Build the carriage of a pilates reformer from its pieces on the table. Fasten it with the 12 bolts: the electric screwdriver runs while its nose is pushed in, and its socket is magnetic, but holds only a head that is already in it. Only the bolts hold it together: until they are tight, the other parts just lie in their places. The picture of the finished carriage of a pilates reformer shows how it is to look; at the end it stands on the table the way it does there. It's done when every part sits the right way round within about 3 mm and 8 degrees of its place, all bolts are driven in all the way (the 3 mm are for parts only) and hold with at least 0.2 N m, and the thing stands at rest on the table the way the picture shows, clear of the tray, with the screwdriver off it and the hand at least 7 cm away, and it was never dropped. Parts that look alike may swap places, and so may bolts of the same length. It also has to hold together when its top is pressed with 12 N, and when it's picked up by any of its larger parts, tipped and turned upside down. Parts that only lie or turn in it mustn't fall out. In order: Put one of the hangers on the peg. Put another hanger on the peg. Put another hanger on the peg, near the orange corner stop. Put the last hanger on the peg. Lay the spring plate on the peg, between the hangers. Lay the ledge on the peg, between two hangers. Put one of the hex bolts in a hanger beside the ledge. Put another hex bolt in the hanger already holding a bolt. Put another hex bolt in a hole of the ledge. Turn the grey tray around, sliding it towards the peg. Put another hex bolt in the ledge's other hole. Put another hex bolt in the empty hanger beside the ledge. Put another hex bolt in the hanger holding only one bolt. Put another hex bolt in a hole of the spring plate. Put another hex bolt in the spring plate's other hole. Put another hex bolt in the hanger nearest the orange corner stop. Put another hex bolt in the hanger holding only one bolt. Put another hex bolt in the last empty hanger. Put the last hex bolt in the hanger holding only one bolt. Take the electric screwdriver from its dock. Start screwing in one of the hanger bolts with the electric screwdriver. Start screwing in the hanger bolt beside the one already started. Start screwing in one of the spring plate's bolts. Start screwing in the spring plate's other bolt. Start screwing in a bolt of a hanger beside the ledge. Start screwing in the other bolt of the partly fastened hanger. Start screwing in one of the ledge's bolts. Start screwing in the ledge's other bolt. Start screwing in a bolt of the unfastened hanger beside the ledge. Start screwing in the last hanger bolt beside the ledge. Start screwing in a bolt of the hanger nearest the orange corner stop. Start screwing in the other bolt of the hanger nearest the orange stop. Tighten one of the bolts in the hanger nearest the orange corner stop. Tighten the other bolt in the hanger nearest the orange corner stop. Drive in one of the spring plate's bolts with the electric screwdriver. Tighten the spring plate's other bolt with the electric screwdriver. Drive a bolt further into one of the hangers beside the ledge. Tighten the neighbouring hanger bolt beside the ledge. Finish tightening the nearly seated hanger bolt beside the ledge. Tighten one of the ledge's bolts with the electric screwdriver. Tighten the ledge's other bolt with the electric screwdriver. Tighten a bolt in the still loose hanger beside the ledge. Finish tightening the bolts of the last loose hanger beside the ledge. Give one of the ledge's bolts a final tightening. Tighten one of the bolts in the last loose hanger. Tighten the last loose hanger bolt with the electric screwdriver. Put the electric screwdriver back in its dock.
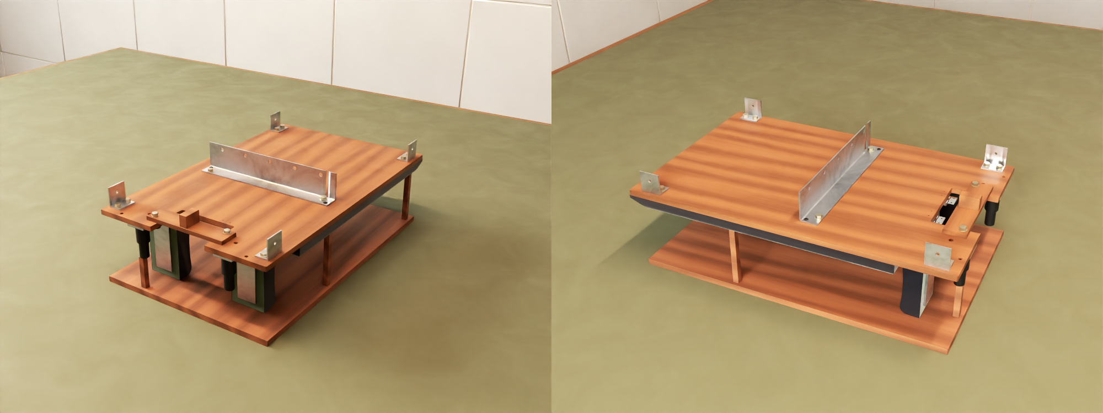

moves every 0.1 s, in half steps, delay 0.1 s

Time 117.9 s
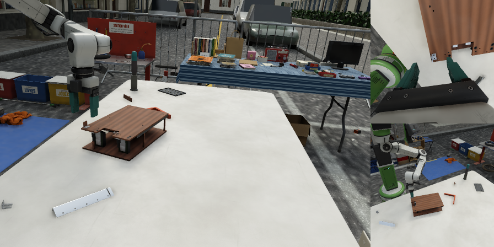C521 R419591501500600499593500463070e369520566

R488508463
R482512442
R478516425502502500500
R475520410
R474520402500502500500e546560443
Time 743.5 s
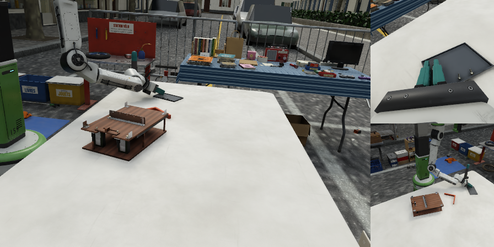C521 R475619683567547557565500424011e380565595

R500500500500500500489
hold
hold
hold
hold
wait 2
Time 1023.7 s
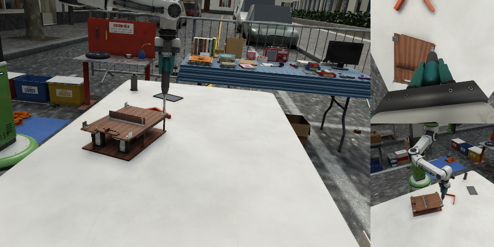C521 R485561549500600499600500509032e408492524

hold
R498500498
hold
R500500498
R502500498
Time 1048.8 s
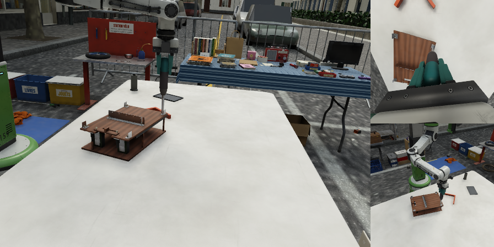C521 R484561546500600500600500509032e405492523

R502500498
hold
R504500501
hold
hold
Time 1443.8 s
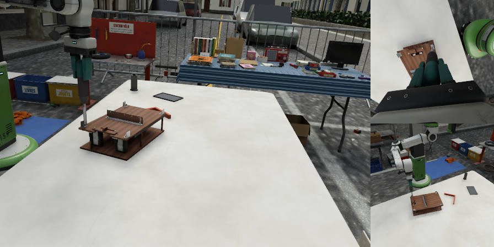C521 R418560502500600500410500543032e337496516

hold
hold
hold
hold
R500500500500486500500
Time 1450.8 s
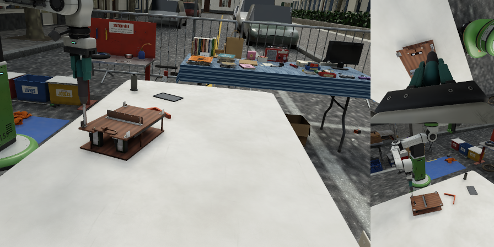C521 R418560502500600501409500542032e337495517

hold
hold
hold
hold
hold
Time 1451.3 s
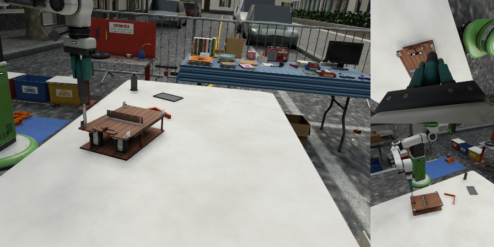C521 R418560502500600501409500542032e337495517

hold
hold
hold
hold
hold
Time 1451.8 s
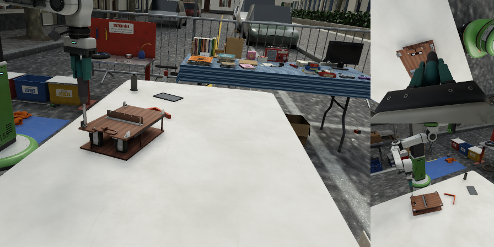C521 R418560502500600501409500542032e337495516

hold
hold
hold
hold
hold
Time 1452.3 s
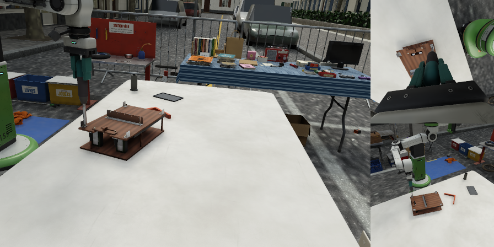C521 R418560502500600501409500542032e337495516

hold
R500498500
R500494500
R500488500
R502480500
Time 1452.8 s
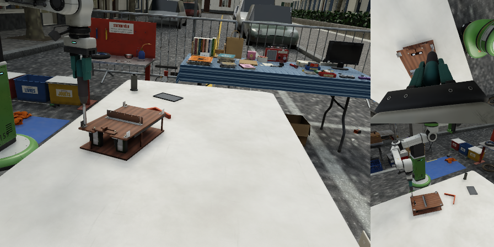C521 R418560502500600500409500542032e337495516

R502478500
R504478501
R504484503
R503490507
R500494510
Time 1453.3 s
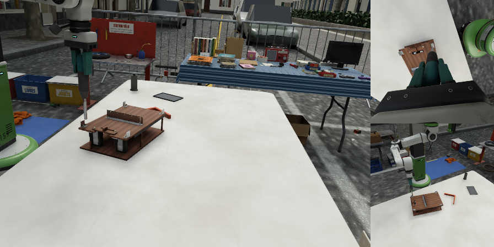C521 R419556502500600500409500542032e337492516

R500498510
R501498506
R501498504
hold
hold
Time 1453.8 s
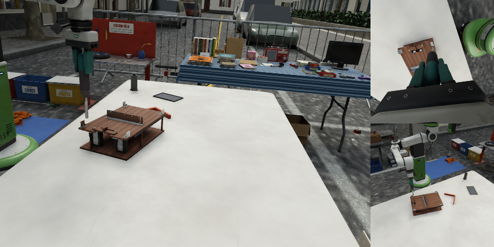C521 R419555504500600500409500542032e337492516

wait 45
R501498496
R506498487
R511502484
R508508491
R500512498
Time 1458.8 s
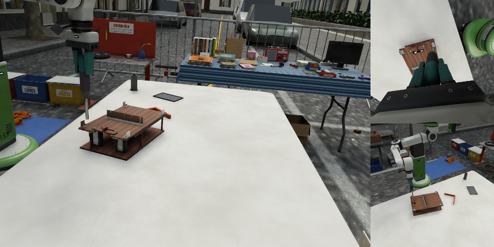C521 R420556502500600500409500542032e339492515

R498512500e502516502
R498514498
R496514499
R496512501
R498508502
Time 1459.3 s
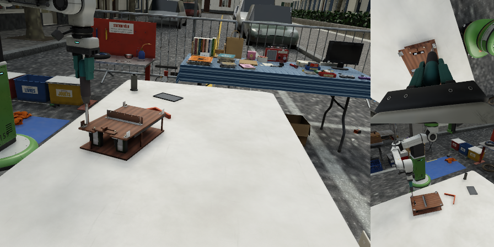C521 R420560501500600500409500542032e339495516

R500504500
R500504500
hold
R500502502
hold
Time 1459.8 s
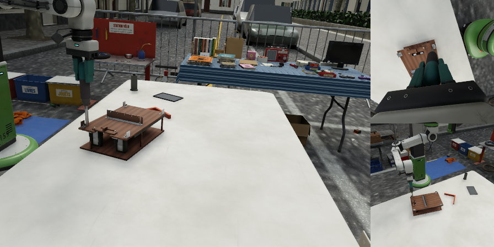C521 R420562502500600500409500542032e339496516

R500502500
R500500500
R500498500
R500496500
hold
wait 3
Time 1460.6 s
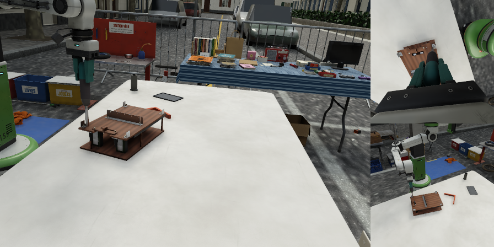C521 R420562502500600500409500542032e339496516

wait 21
R500492500
R500484500
R502476500
R502472500
R499474504
R496482510
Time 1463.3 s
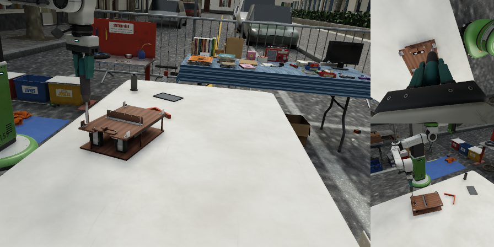C521 R420558501500600500409500542032e339494516

R494490513
R494494513
R495496507
R498498502
hold
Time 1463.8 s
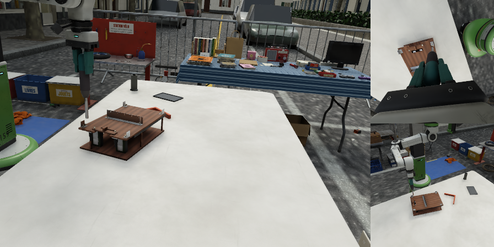C521 R419556504500600500409500542032e337493516

hold
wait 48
R497498506494500499500
R491498515484500497500
R487504526477500494500
R488512534475500494500
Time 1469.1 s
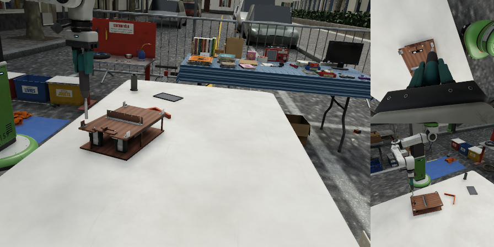C521 R418556505501600495409503542032e335492516

R490516533481500495500
R495516517490500498500
R497512506498500500500
R500506500
R498502500
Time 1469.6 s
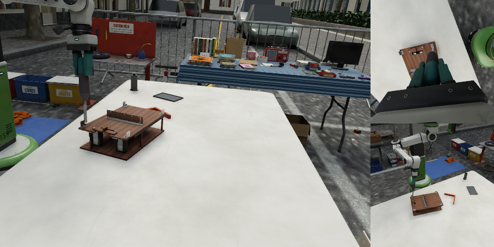C521 R416560511505598480410513541032e331494518

R500502500
hold
hold
hold
hold
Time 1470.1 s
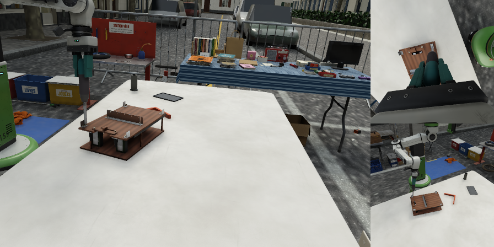C521 R416561511505598480410513541032e331494518

hold
hold
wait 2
R500500500
hold
R502500500
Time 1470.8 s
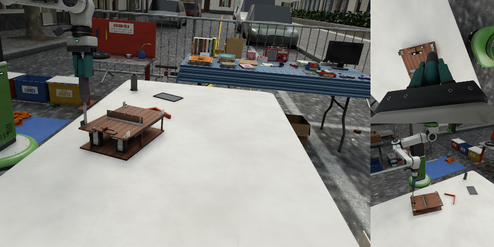C521 R416561511505598480410512541032e332494518

hold
hold
hold
hold
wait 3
R502500500
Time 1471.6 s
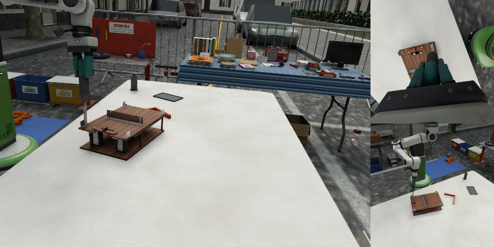C521 R416561511504598480410512541032e332494518

hold
R502502500
hold
R502500500
hold
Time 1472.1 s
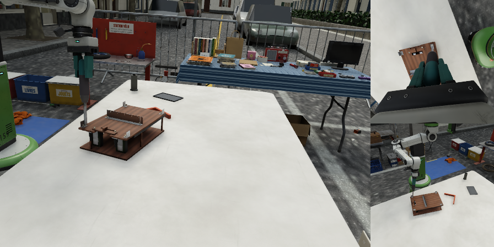C521 R417562511504598480410512541032e332494518

hold
hold
R500500500
R504500490508500499500
R506498479514500500500
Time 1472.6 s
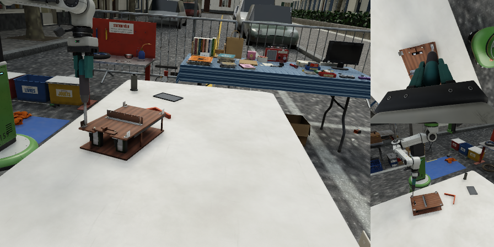C521 R417562511504598480410512541032e332494518

R507498473518500503500
R507498471518500503500
R507500471518500503500
R509500473516498503500
R507500483510500500500
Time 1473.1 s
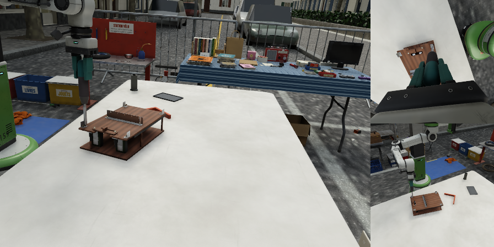C521 R418561503500600498409501542032e336495517

hold
R502496500
R502492500
hold
hold
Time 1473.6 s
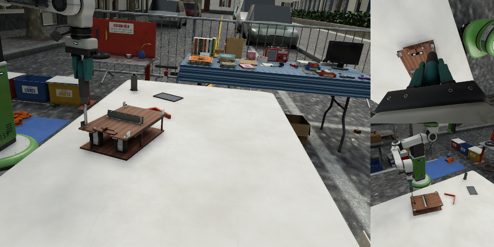C521 R419560502500600500409500543032e338495516

R500496500
R498496502
R498500502
hold
hold
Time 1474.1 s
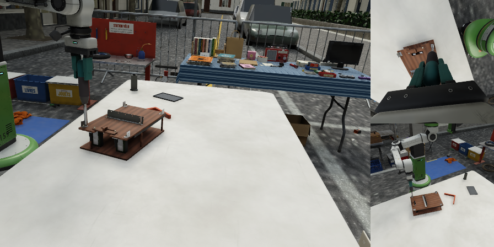C521 R419560502501600500410500543032e338495516

R500500500500500502500
hold
R500502502
hold
hold
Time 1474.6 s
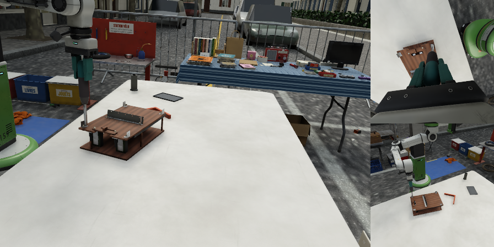C521 R419561502500600500410500543032e338495516

hold
hold
R500500500
hold
hold
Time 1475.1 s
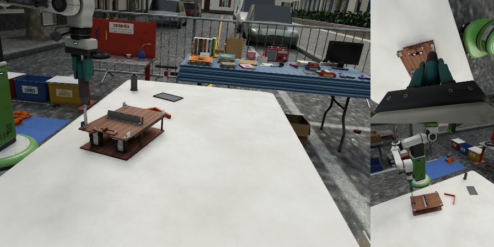C521 R419561502500600500410500543032e338495516

R500498500500476500500
R500498498500438500500
R500498498500414500500
R500498498500408500500
R500498500500456500500
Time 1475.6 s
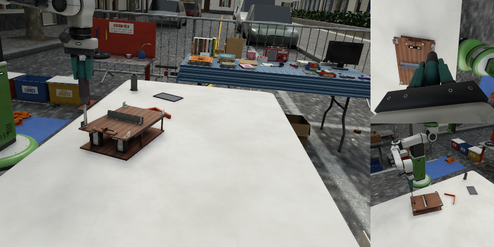C521 R419561502500600501400500496032e338493516

R500498502498530500500
R497498504498578500500e495518505
R496498501500592500500
R496498499500568500500
R498494498500532500500
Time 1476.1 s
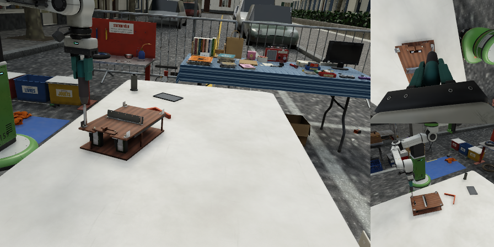C521 R419561502500600500407500536032e338494516

R500494498500532500500
R502494498500562500500
R502498498498560500500
R502502498498528500500
R500502500500482500500
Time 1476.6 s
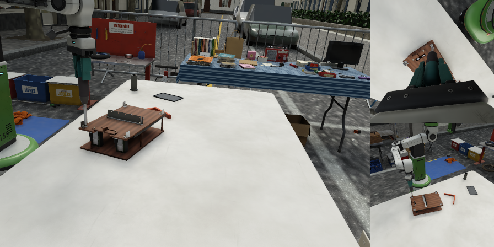C521 R419560502500600500429500570032e338496517

R500500502500440502500
R500498502500438502500
R500494500
R498492500500516500500
R498494500498560500500
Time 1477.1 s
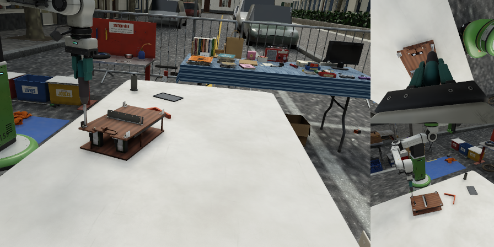C521 R419560502500600501410499544032e338494516

R498500500498562500500
R500502500500530500500
R500502498500482500500
R500500500500440500500
R500498500498440500500
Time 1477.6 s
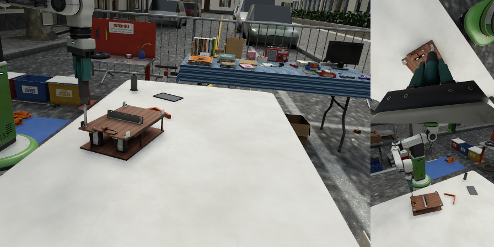C521 R419561502500600501420500560032e338495516

R500498500498470500500
R500498500500492500500
hold
hold
hold
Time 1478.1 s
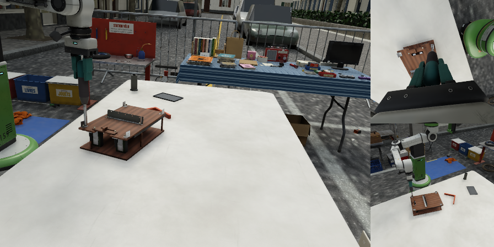C521 R419561502500600501409500542032e338494516

hold
R500500500
hold
R500502502
hold
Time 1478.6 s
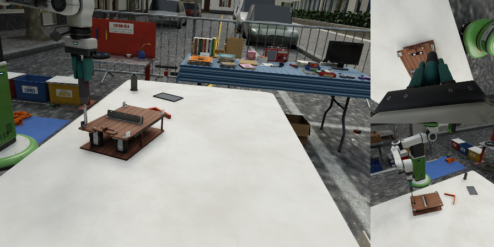C521 R419561502500600501409500542032e338494516

hold
hold
hold
hold
hold
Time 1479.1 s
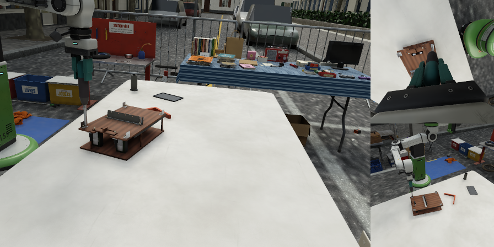C521 R419561502500600500409500542032e338494516

hold
R498500500
hold
hold
R500500498
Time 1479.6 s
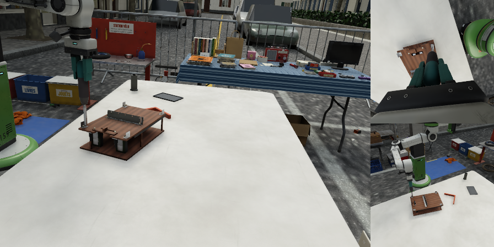C521 R419561502500600500409500542032e337494516

R502500500
hold
hold
R500500502
hold
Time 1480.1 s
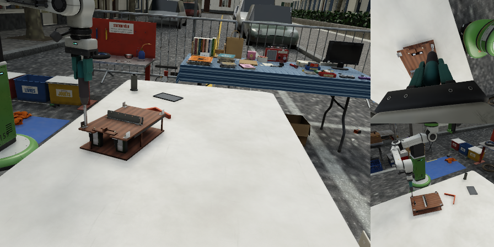C521 R419561502500600500409500542032e338494516

R497500504
R498500502500500500500
R498498500
R498498500e500508502
hold
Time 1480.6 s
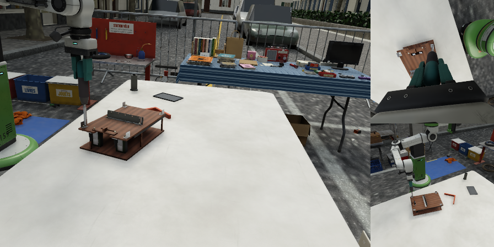C521 R418561502500600500409500542032e337494516

hold
hold
hold
hold
hold
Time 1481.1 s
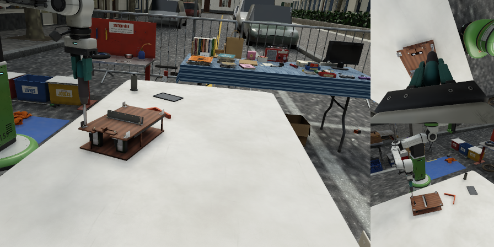C521 R418561502500600500409500542032e337495516

hold
hold
hold
R502498498
R507500497
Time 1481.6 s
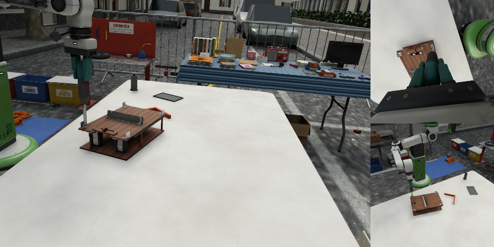C521 R418561502500600500409500542032e337495516

hold
hold
R500500500
hold
hold
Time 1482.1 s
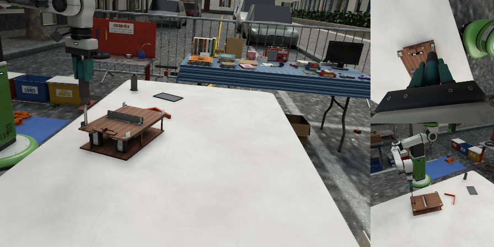C521 R419561502500600500409500542032e338495516

hold
hold
R498498502
R496496501
R496496501
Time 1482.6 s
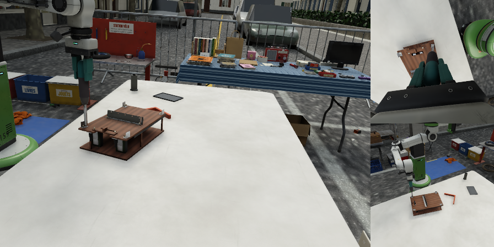C521 R419561502500600500409500542032e338495516

hold
hold
hold
hold
hold
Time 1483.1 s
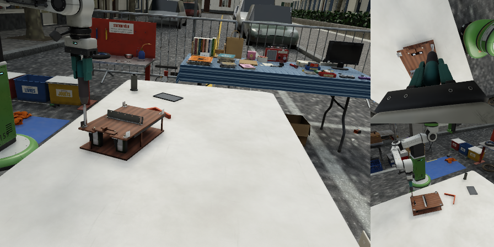C521 R419561502500600500409500542032e337495516

hold
hold
hold
hold
hold
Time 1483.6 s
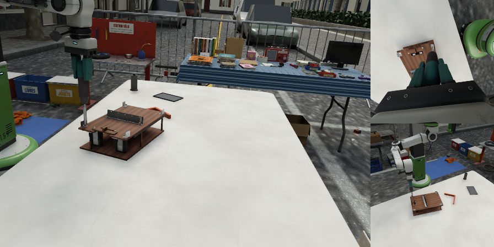C521 R419561502500600500409500542032e337495516

hold
hold
hold
hold
hold
